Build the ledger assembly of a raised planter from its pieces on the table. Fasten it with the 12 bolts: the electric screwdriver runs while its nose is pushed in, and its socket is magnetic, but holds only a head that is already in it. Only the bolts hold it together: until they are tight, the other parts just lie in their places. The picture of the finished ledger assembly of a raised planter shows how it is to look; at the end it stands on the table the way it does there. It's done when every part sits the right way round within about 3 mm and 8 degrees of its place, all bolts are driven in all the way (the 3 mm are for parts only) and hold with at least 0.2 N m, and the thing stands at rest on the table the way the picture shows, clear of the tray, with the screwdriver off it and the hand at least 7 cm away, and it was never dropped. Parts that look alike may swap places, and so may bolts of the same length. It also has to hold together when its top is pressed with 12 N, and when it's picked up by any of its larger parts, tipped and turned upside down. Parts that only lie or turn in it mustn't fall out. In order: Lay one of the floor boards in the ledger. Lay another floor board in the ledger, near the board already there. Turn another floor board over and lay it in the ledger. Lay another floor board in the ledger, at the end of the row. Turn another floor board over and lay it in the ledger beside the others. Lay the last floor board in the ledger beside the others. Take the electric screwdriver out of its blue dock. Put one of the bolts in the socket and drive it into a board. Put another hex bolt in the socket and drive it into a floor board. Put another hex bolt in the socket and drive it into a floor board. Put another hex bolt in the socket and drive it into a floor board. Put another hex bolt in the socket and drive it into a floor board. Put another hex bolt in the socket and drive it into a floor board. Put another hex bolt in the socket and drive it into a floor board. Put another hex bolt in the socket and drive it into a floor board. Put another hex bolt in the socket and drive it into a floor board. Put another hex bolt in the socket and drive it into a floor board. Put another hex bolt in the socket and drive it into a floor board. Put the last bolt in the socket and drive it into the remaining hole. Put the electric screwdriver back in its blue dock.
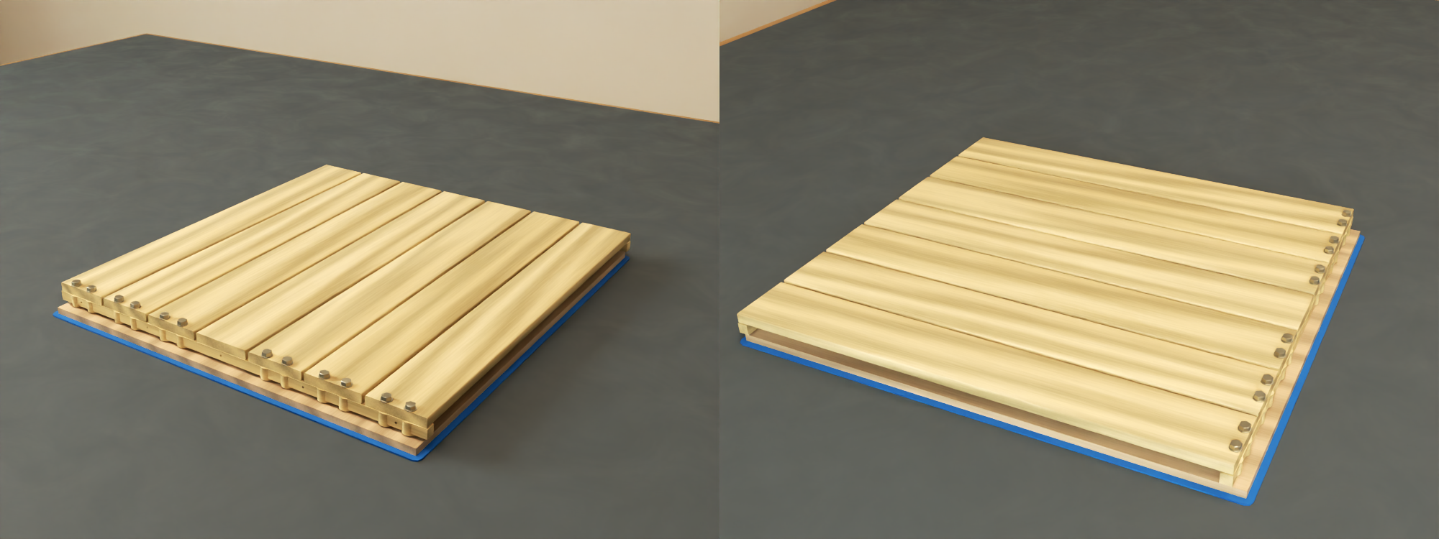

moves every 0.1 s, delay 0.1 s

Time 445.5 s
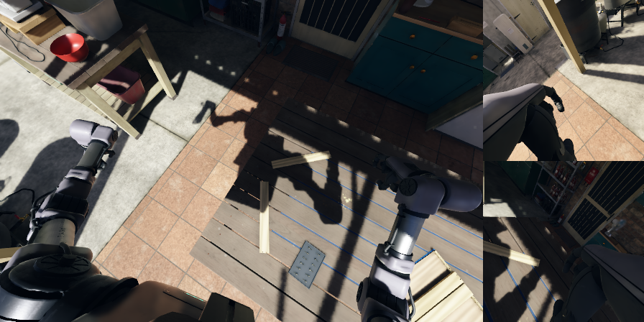C569 R621652297499600500516500599030t516515608i524577610m505544574r489540566l473537559e588639206 L343692324510599513567484572030t515484609i524423610m505456574r489460566l473462560e379622259 E520569

R466523528500496500500 L520491508501518501500
R466525531500495500500 L523491508501518501500
R467526530500495499500 L522491508501518501500
R466526529500496499500 L522492509500518501500
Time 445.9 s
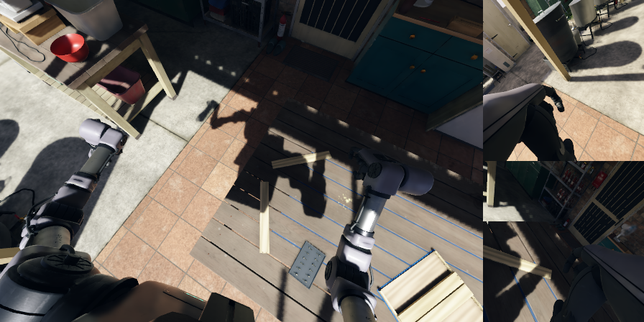C569 R607662309499600500509500600030t516515608i524577610m505544574r489540566l473537559e571644219 L352688327511599511585485551030t515484609i524423610m505456574r489460566l473462560e377623253 E520569

R465526528500496500500 L521491509500518501500
R465525528500496500500 L521491508501518501500
R465525528501496500500 L521491508501518501500
R468526526501496500500 L521492507501518500500
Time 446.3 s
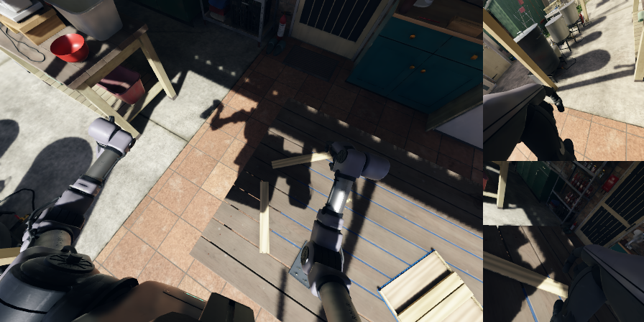C569 R592674322499600500503500600030t516515608i524577610m505544574r489540566l473537559e555643229 L362684331511599509596487525030t515484609i524423610m505456574r489460566l473462560e377624250 E520569

R473528523500496499500 L521492507501518500500
R480533517500497499500 L521491508501518501500
R487536511 L522490508501518501500
R494534505 L523491507501518501500
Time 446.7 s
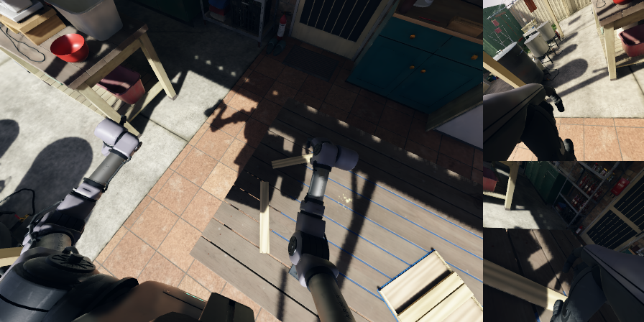C569 R580687332500600499497500600030t516515608i524577610m505544574r489540566l473537559e547640236 L371680334512599507599488498030t515484609i524423610m505456574r489460566l473462560e378626248 E520569

R499530501501500500500 L523492507501518501500
R501518499 L523492508501518501500
R501506499 L522491509501519501500
L522491509501519501500
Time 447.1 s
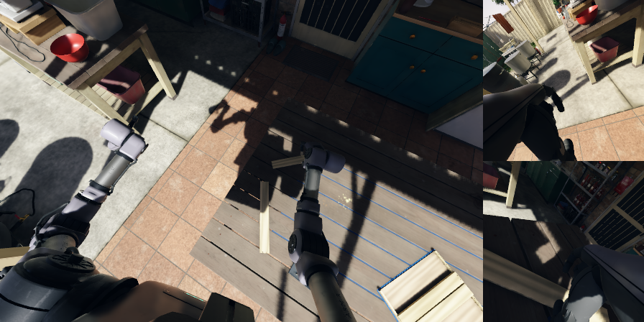C569 R578699333500600500497500600030t516515608i524577610m505544574r489540566l473537559e548640237 L382675338511599504594491466030t515484609i524423610m505456574r489460566l473462560e380629247 E520569

L521492507501518501500
L522492507501518501500
L522492508501518501500
L522492509501518501500
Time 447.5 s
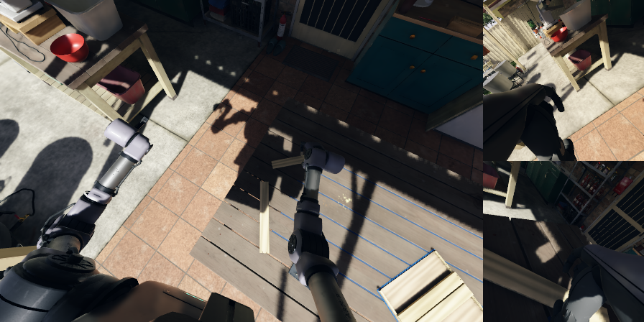C569 R578699333500600500497500600030t516515608i524577610m505544574r489540566l473537559e547640237 L392671341510599502581493441030t515484609i524423610m505456574r489460566l473462560e383631246 E520569

L521491509501518501500
L522490509501518501500
L522491508501518501500
L522491507501518501500
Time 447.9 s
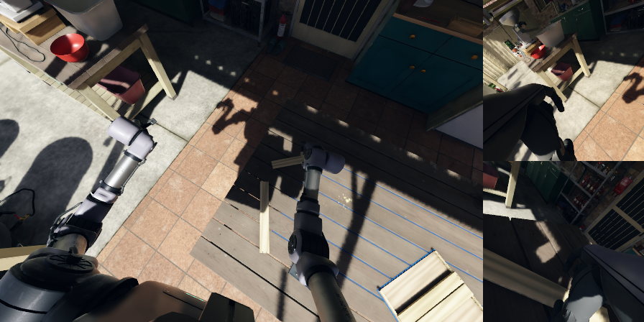C569 R578699333500600500497500600030t516515608i524577610m505544574r489540566l473537559e547640237 L400668344509600501564495424030t515484609i524423610m505456574r489460566l473462560e386633248 E520569

L521491506500518501500
L522491507500519501500
L522492508501518501500
L522491509501518501500
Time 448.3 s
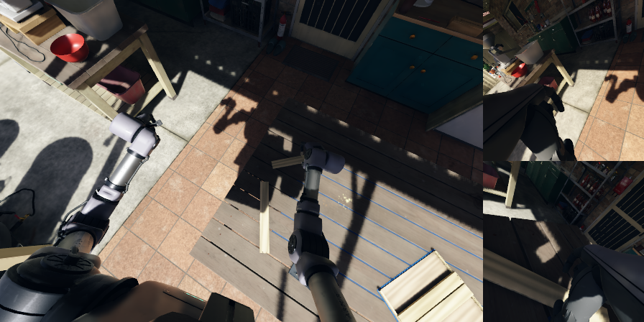C569 R578699333500600500497500600030t516515608i524577610m505544574r489540566l473537559e548640237 L409664347507600499541496409030t515484609i524423610m505456574r489460566l473462560e389635250 E520569

L522491509501518501500
L522490508501518501500
L522491507501518501500
L523491508501518501500
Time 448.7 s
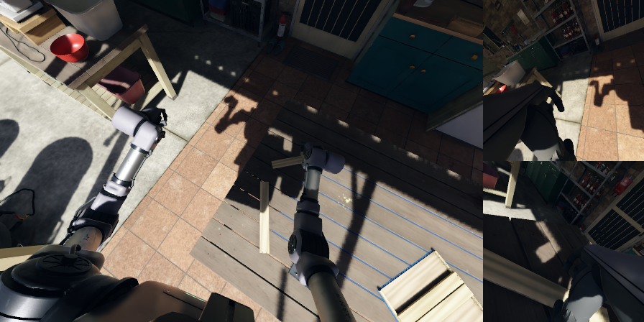C569 R578699333500600500497500600030t516515608i524577610m505544574r489540566l473537559e547640237 L420659352504600499510499401030t515484609i524423610m505456574r489460566l473462560e395637255 E520569

L523491508500518500500
L523491508500518501500
L522491508501518501500
L523491508501518501500
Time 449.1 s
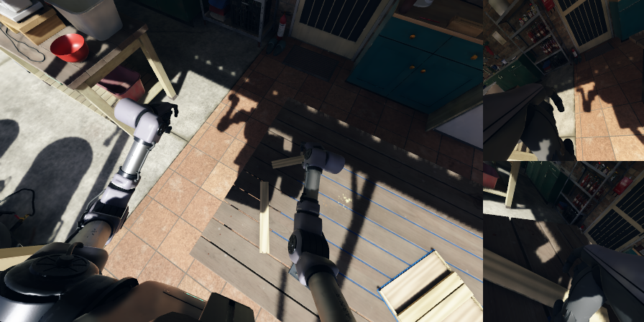C569 R578699333500600500497500600030t516515608i524577610m505544574r489540566l473537559e547640237 L429656355502600499486499401030t515484609i524423610m505456574r489460566l473462560e400638259 E520569

L521491508501518501500
L522491508501518501500
L520491507501517501500
L512495504500510500500
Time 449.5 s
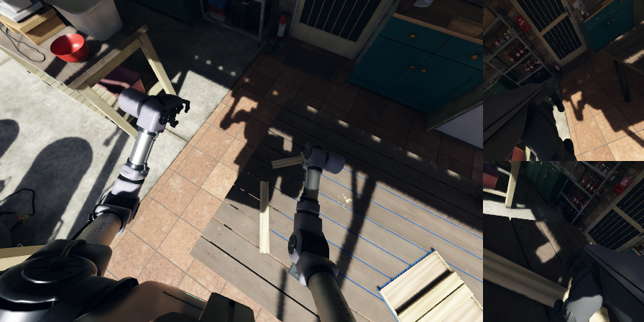C569 R578699333500600500497500600030t516515608i524577610m505544574r489540566l473537559e547640237 L439652358500600500459500409030t515484609i524423610m505456574r489460566l473462560e408638266 E520569

L504498502500504500500
hold
hold
hold
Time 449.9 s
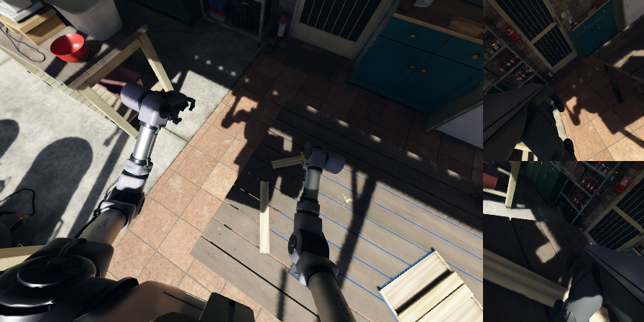C569 R578699333500600500497500600030t516515608i524577610m505544574r489540566l473537559e548640237 L442651359500600500450500413030t515484609i524423610m505456574r489460566l473462560e410638269 E520569

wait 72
R501503500
R502510498500499500500
R503516498
R502515499500499500500
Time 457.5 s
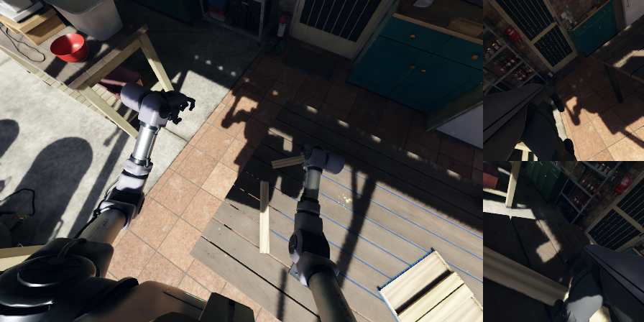C569 R578701333500600500496500600030t516515608i524577610m505544574r489540566l473537559e548640237 L442651359500600500451500413030t515484609i524423610m505456574r489460566l473462560e410638269 E520569

R500511500
R500505500
hold
hold
